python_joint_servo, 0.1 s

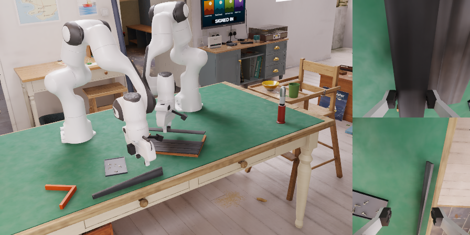R joints 22 27 -11 121 16 33 87, 623 -242 87, -1 6 -100, 100 5 -1, 64. L joints 73 19 -19 147 32 9 67, 371 18 64, 10 -9 -99, 67 -73 14, 46. Camera 1823 -745 797, -81 45 -38, 51 86 -5
right.servo_j([0.391, 0.480, -0.185, 2.115, 0.271, 0.569, 1.515])
right.gripper.move(0.064)
left.servo_j([1.278, 0.338, -0.335, 2.560, 0.551, 0.154, 1.171])
left.gripper.move(0.046)

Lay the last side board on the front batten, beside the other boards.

right.servo_j([0.404, 0.476, -0.244, 2.135, 0.222, 0.551, 1.558])
left.servo_j([1.206, 0.401, -0.238, 2.532, 0.633, 0.105, 1.137])
left.gripper.move(0.042)
